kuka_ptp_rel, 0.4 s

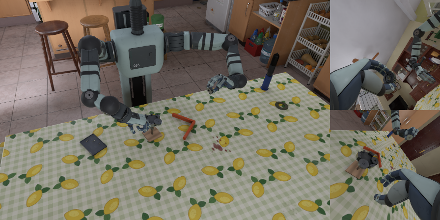R joints 129 8 -7 70 -62 -46 -48, 549 -140 155, -1 0 -100, 3 100 0, 30, tips 12 18 105, 20 61 106, 5 61 105, -8 34 56. L joints 102 67 52 94 -55 -42 -70, 509 205 256, 32 -89 -32, -9 30 -95, 31, tips 13 -20 104, 21 -63 105, 6 -63 105, -8 -36 47. Torso joints 606. Base. Camera 1208 -268 882, -69 26 -68, 34 94 1

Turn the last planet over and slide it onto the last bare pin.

R: PTP_REL {A1 0.07, A2 -0.05, A3 -0.04, A4 0.10, A5 0.00, A6 0.05, A7 -0.02}
R: GRIP(30.0)
L: PTP_REL {A1 -6.45, A2 -9.19, A3 5.27, A4 3.04, A5 -9.45, A6 13.74, A7 -2.98}
L: GRIP(16.3)
